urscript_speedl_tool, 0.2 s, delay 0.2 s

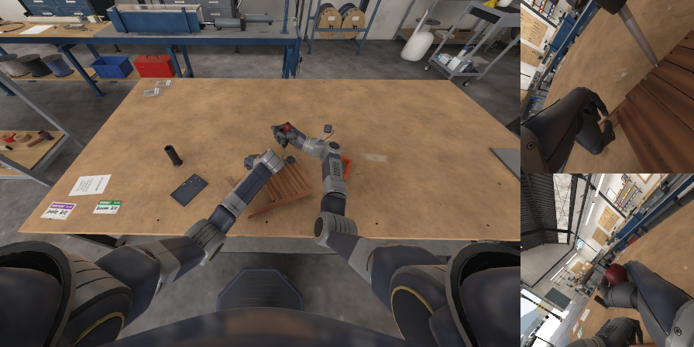R 37 460 499, -97 -3 -23, -23 -8 97, 0, tips 35 65 102, 20 38 68, 5 37 68, -9 32 64, -22 31 61. L -22 646 454, -17 98 -5, 30 0 -95, 1, tips 18 -35 106, 19 -59 108, 7 -43 74, -10 -40 66, -22 -39 59. Base. Head 0 55. Camera 698, 0 82 57, 100 0 0

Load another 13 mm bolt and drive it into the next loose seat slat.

speedl(in_tool([0.004, 0.000, 0.003, 0.00, 0.00, 0.00]), a=5) # right
rq_move(255) # right
set_thumb([0.000, 0.000, 0.000]) # right
set_index([0.002, -0.005, -0.005]) # right
set_middle([0.000, 0.000, 0.000]) # right
set_ring([0.000, 0.000, 0.000]) # right
set_little([0.000, 0.000, 0.000]) # right
speedl(in_tool([0.000, 0.000, 0.000, 0.00, 0.00, 0.00]), a=5) # left
rq_move(253) # left
set_thumb([0.000, 0.000, 0.000]) # left
set_index([0.000, 0.000, 0.000]) # left
set_middle([0.000, 0.000, 0.000]) # left
set_ring([0.000, 0.000, 0.000]) # left
set_little([0.000, 0.000, 0.000]) # left
set_base([0.000, 0.000, 0.00])
set_head([0.00, 0.00])
